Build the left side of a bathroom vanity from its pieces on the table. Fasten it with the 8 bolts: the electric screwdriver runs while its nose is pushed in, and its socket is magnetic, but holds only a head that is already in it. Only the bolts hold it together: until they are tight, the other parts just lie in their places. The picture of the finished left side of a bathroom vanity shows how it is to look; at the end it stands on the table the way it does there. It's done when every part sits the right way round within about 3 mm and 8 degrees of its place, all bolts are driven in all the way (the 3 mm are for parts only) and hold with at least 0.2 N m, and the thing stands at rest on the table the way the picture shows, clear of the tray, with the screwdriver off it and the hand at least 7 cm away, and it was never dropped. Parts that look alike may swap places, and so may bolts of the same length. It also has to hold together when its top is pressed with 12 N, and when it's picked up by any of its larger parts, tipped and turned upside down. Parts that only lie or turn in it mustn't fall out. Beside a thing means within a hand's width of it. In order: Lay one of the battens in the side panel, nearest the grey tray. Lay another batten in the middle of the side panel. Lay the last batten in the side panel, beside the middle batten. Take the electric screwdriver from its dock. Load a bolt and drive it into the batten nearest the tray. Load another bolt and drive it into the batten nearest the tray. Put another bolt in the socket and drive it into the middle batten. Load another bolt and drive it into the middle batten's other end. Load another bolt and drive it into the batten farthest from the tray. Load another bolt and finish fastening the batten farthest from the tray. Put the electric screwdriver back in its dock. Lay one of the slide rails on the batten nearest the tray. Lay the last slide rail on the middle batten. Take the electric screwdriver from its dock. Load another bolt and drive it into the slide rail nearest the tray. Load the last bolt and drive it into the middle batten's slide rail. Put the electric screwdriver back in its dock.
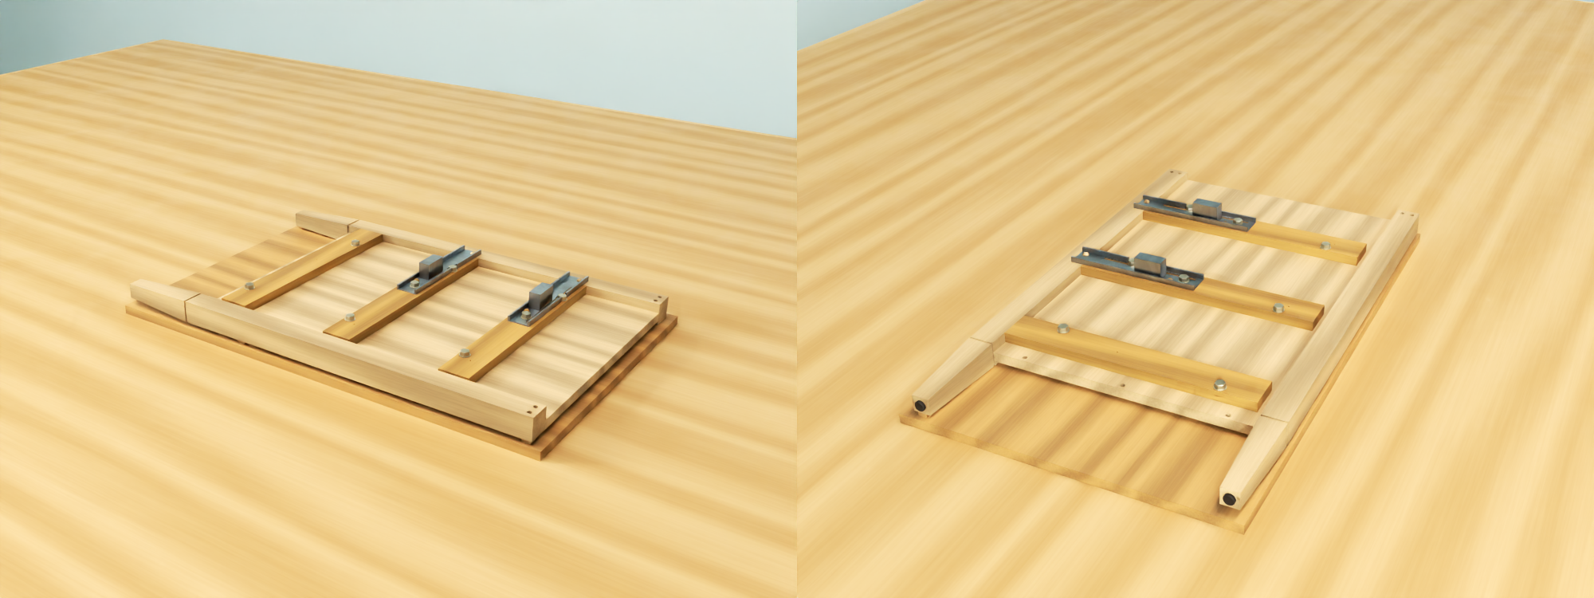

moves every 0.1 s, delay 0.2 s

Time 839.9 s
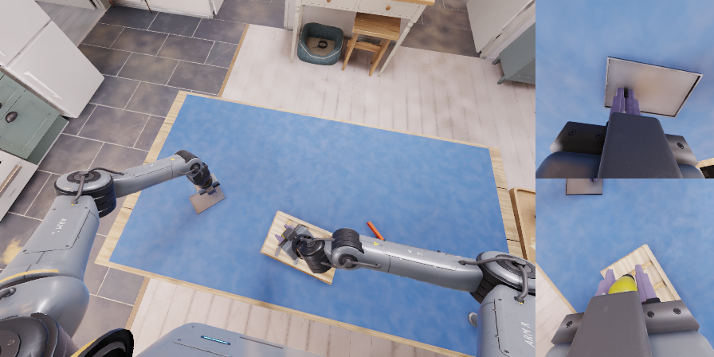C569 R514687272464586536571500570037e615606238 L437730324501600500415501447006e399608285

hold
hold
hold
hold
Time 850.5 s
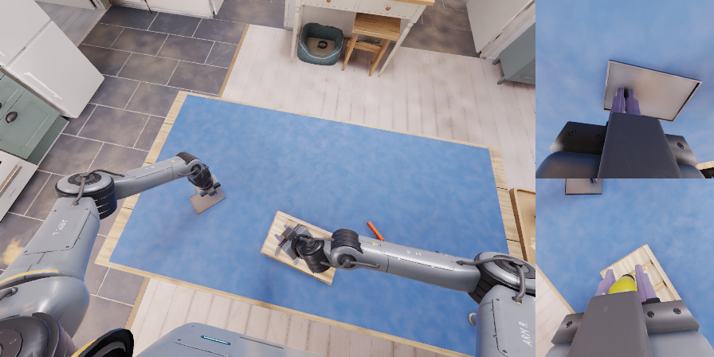C569 R514688272464586536571500570037e615607238 L438730323501600500417501444006e399609284

L501501497500499500507
R501503499
hold
hold
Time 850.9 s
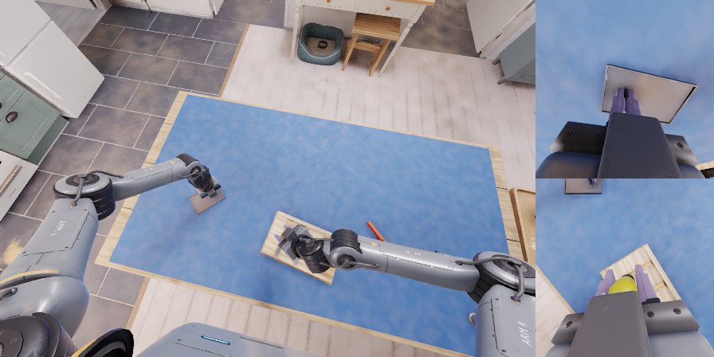C569 R514689272465586536571500570037e615607238 L438730322501600500418501443006e398610283

hold
hold
hold
hold
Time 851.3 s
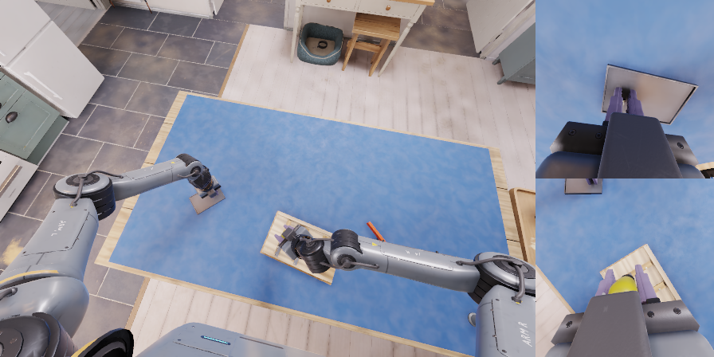C569 R514689272464586536571500570037e615607238 L438730322501600500418501443013e398610283

R501503500
hold
L499498499
R501503500 L499495500500500500506
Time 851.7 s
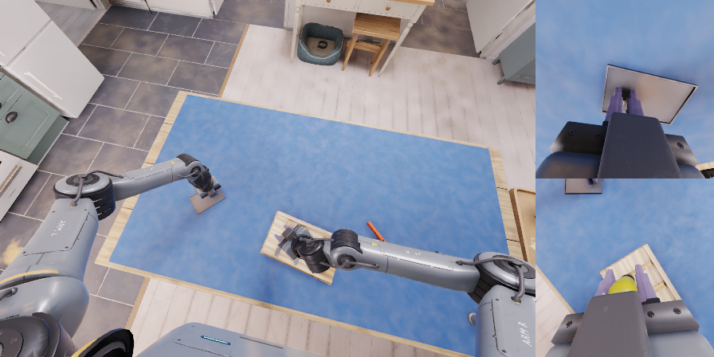C569 R514689272464586536571500570037e615607238 L438730322501600500418501443013e398610283

L498492504
L496490507501500501518
L493490509
L493492511501500501516
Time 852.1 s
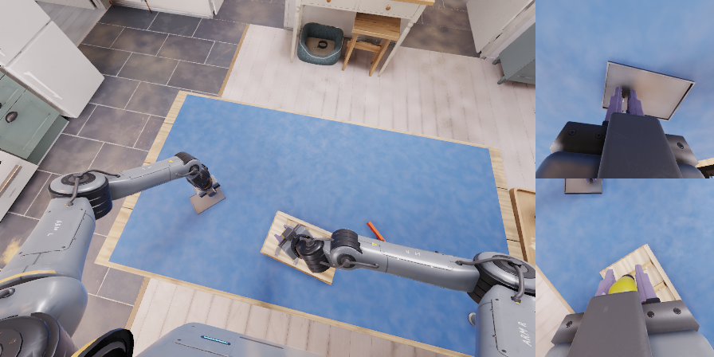C569 R514689272464586536571500570037e615607238 L437728323501600501418501443014e397608283

L494495510502500501500
R501503499 L496498506
L498499502500500501500
hold
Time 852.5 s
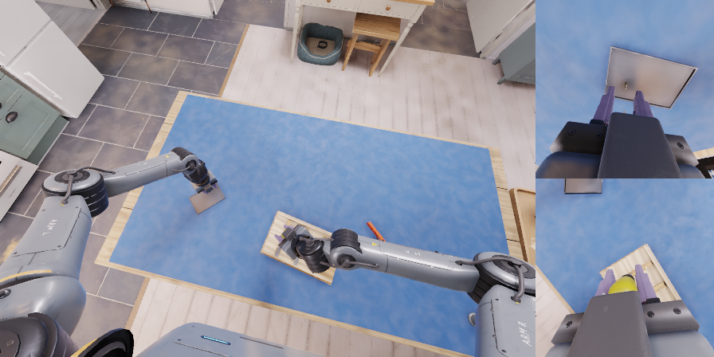C569 R514689272464586536571500570037e615607238 L435725327500600503418501443036e396606284

hold
R501503499
hold
hold
